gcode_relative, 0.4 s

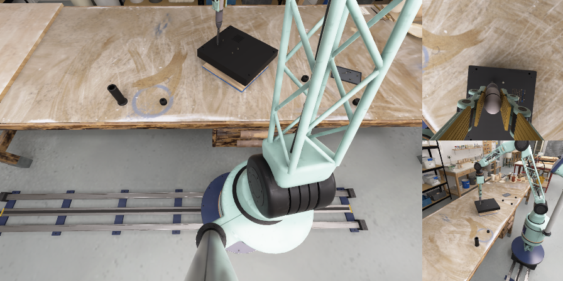R 730 -195 289, 2 -1 -100, 33 -94 1, 31. Base. Head -26 65. Camera 34 183 653, 38 -19 -91, -44 -90 0

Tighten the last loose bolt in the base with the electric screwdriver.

G91 G1 X0.1 Y-0.2 Z-1.4 A0.0 B0.0 C0.0 S0.0
